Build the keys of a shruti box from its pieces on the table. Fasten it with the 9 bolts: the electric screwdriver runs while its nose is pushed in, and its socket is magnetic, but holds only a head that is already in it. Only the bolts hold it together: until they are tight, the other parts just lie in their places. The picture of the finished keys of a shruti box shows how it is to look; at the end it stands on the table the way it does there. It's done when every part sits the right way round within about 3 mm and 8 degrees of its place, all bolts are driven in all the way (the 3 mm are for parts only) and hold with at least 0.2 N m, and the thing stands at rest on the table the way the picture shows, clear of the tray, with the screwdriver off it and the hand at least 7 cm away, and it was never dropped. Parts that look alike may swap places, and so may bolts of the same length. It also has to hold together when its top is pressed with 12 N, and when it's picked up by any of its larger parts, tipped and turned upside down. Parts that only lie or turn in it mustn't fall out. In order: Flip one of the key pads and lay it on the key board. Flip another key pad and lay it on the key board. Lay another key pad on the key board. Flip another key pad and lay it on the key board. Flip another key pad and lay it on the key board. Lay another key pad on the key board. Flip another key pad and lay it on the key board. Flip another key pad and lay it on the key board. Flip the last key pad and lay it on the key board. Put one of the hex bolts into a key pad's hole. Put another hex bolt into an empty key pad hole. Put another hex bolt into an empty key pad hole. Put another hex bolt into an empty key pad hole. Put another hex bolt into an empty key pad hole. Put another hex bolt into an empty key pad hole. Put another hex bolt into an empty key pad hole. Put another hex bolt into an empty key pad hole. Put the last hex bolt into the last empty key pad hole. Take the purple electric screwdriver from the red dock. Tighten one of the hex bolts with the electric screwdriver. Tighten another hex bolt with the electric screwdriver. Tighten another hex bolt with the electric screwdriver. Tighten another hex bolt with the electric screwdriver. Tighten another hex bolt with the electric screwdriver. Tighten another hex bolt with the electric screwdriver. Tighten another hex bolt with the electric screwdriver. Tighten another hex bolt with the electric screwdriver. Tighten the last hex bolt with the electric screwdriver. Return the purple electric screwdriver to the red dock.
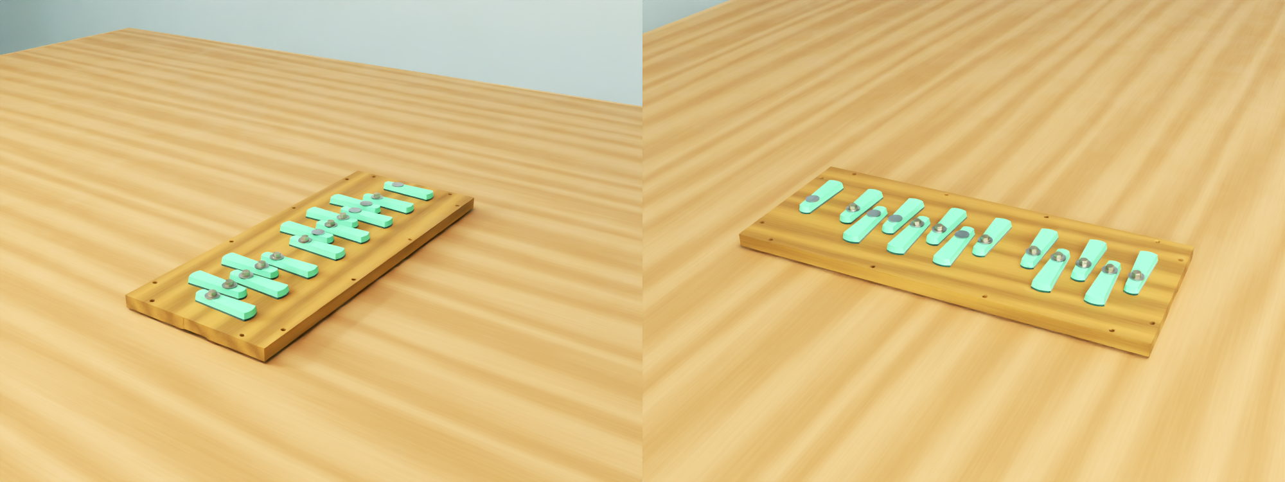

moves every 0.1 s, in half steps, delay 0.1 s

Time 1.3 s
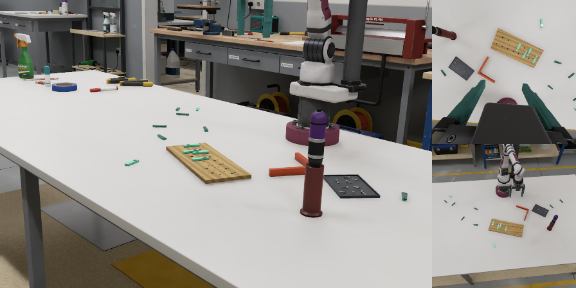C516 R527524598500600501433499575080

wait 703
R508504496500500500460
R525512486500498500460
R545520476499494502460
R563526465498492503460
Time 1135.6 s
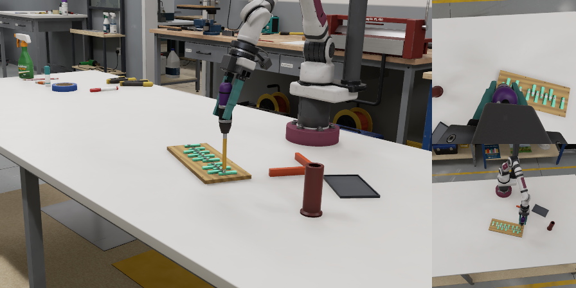C516 R507570564470593482447500585032

R499500502
R499500502
hold
R499500502
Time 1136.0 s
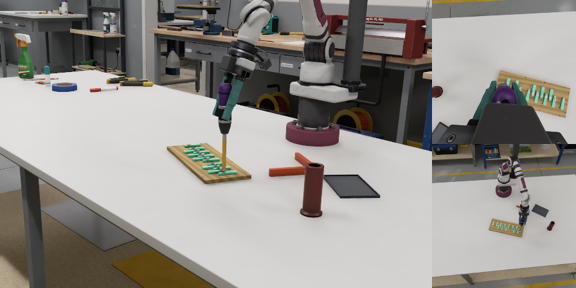C516 R507570564470593481447500585032

R499502502
hold
R500502500
hold
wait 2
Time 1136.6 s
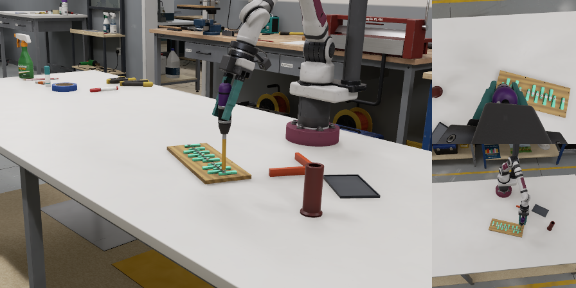C516 R507571565470594481447500585032

hold
hold
hold
hold
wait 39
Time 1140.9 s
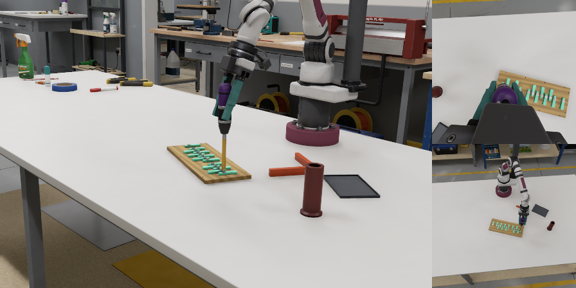C516 R507571565470593481447500585032

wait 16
R500504500
R499508502
R499510502
R500508500
R500508500
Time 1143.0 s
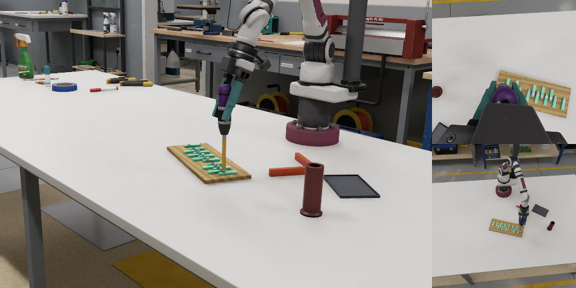C516 R507571565470593481447500585032

R500508500
R499508502
R497508500
hold
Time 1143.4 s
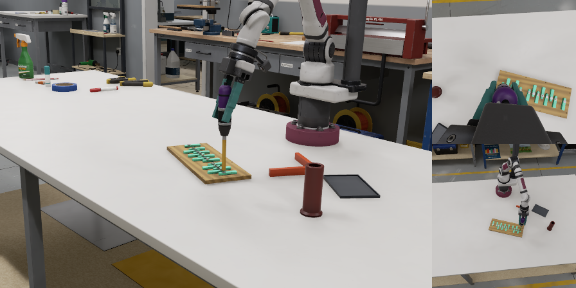C516 R507572565470593481447500585032

hold
hold
hold
R500508500
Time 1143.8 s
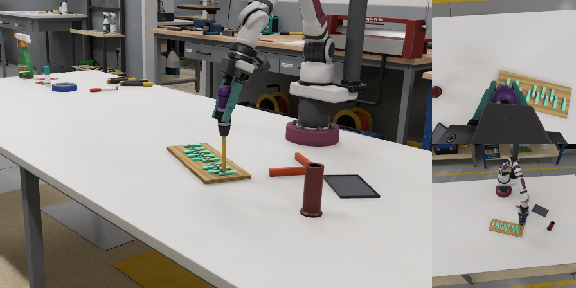C516 R507572565470594481447500585032

hold
R500506500502500501500
R499506502
hold
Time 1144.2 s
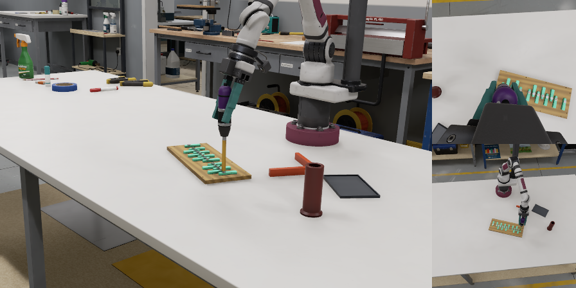C516 R507572564470594481447500585032

R500506500
hold
hold
R500508500
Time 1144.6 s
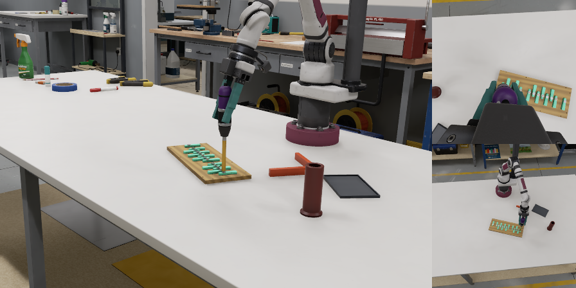C516 R507572564470594482447500585032

R502508501
hold
hold
hold
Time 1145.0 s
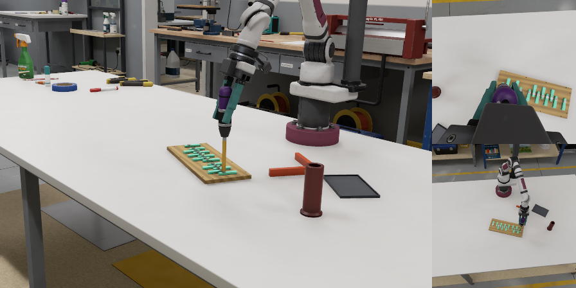C516 R507572564469593481447499585032

R499508502
hold
hold
R502508501
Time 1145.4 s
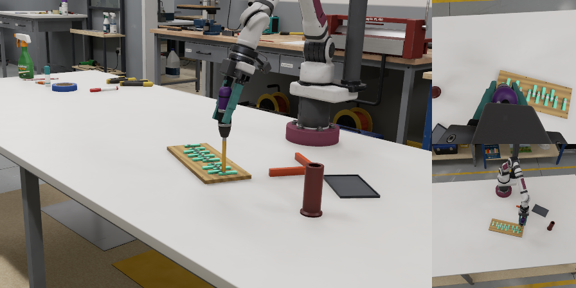C516 R507573564470593481447500585032

hold
hold
R500508500
hold
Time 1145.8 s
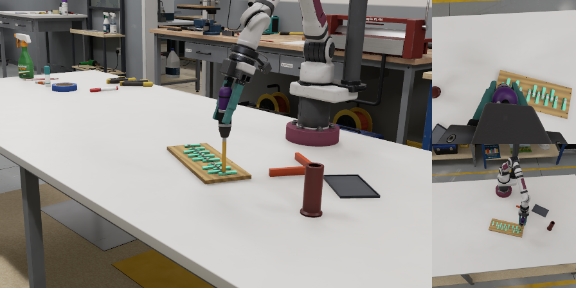C516 R507573564469593481447499585032

hold
R499508502
hold
R500508500
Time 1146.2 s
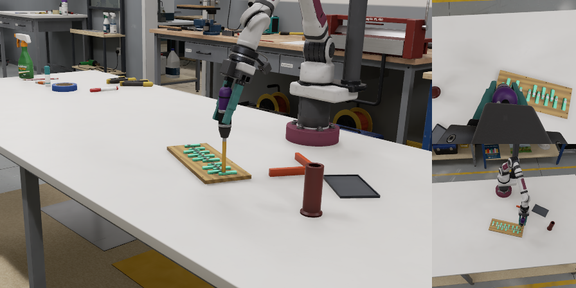C516 R507573564470593482447499585032

R500508500
hold
R499508502
hold
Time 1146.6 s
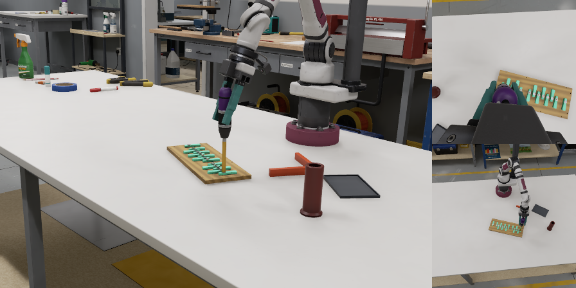C516 R507573564470594482447499585032

hold
hold
R500510500
hold
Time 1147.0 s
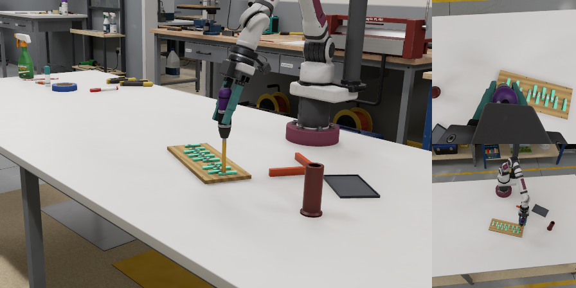C516 R507573564470594481447500585032

hold
R499510502
hold
hold
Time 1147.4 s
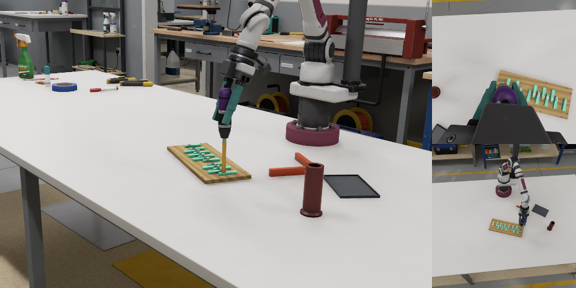C516 R507573564470594482447500585032

hold
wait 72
R502504501
R502500501
R500498503
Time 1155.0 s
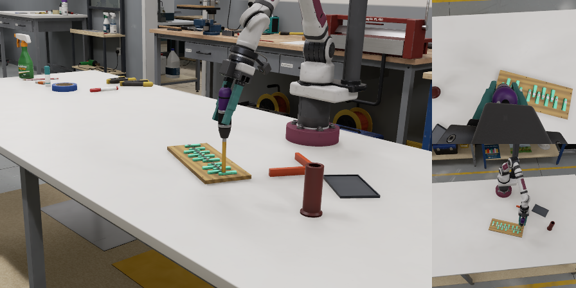C516 R507573564469593481447500585032

R500498500
R502500497504500501500
R506500492508500503500
R508500486511500506500
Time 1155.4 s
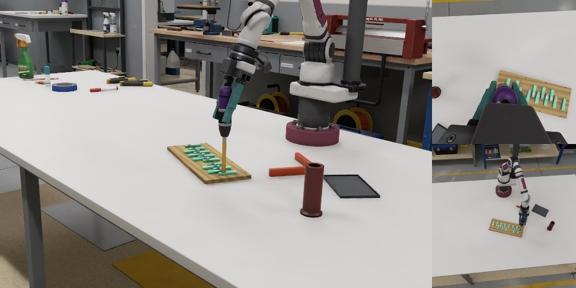C516 R507572564469593483447498585032

R510500483512500507500
R512500481514500508500
R511500478514500508500
R511500478513500510500
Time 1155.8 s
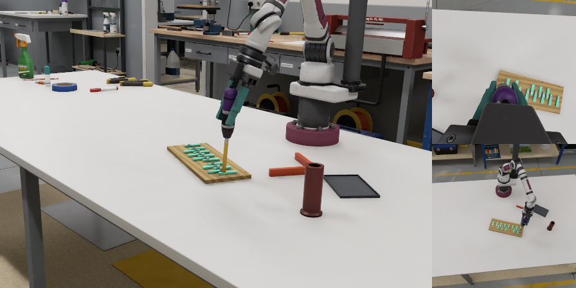C516 R509573561463593493448485584032

R511500478513498510500
R511502478514498508500
R509502482513498510500
R508500486508498509500
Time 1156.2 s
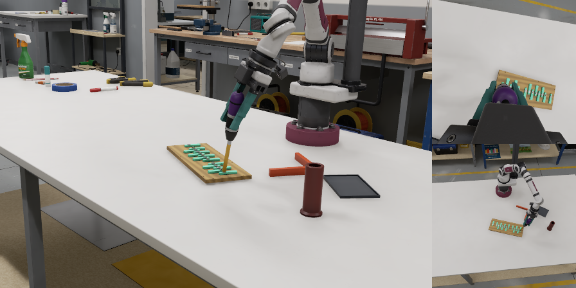C516 R512573557457590505450471582032

R504498491505500506500
R502496494505500504500
R501496498
R500494500
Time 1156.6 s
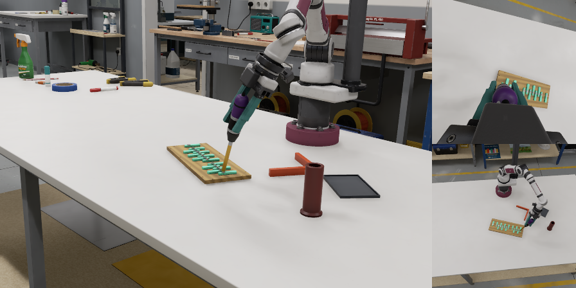C516 R513573554452587510451464580032

R501486498
R505470496500498500500
R513454490498496499500
R529444474495490496500
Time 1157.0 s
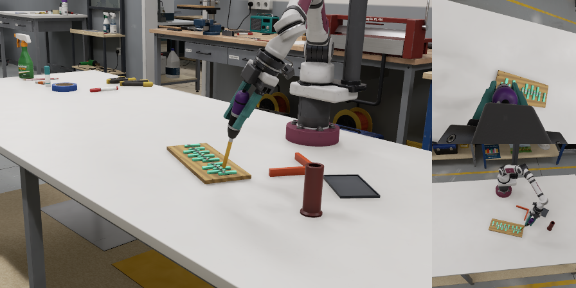C516 R513570554452587509450464579032

R545444459492482494500
R555444449489476492500
R559448444487474490500
R557450440487474490500
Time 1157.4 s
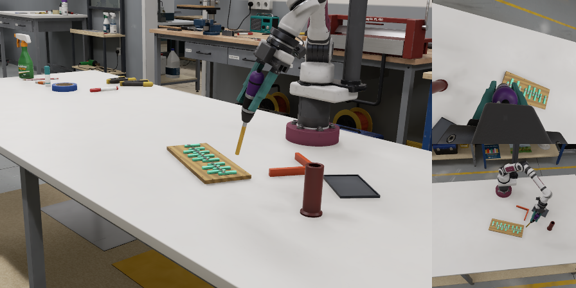C516 R521559548455589501442469575032

R558454436488474489500
R563454432488472489500
R569456431488472489500
R566462432488472486500
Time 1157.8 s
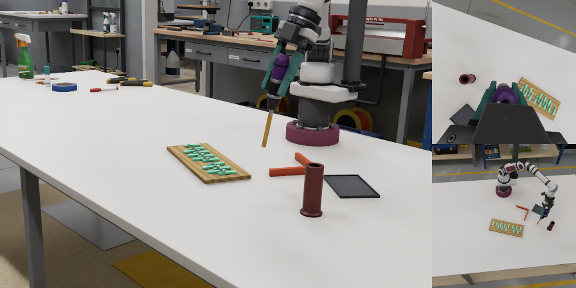C516 R534549535463592485426481564032

R566472432489472484500
R563484432491472486500
R554498438491476488500
R532514457493484492500
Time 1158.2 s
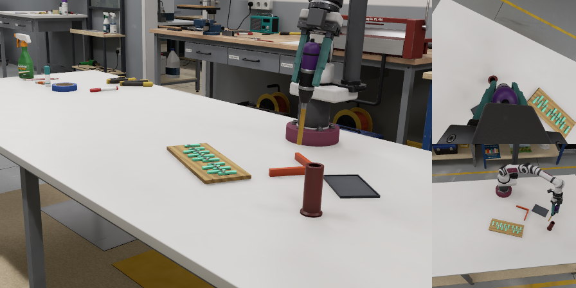C516 R551541518479594471411494546032

R512526477
R503532490
R497536498
R497544500
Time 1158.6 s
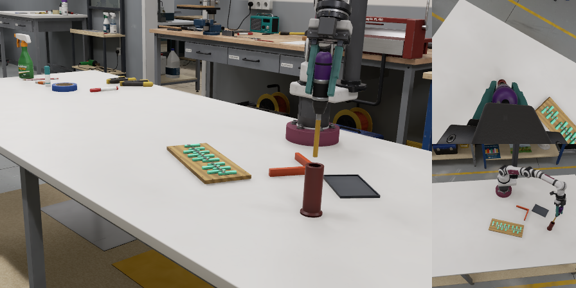C516 R555546512484593468408498540032

R502554501
R503564502
R503566502
R500556503
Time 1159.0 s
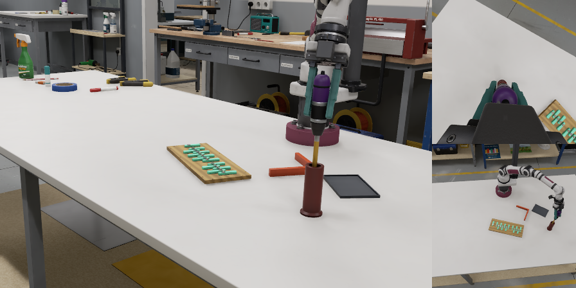C516 R555559512484593467408499540032

R499542502
R500532503
R500524503
R500516503
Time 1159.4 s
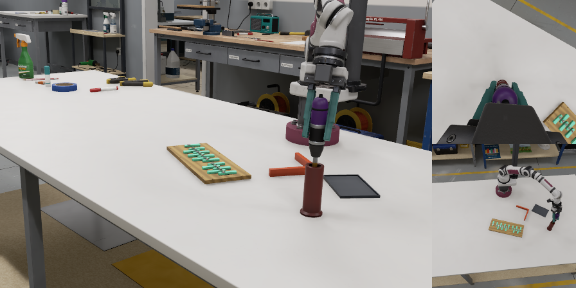C516 R555569512484593467408499540032

R500512500
R501508498
R500506500
R500506500
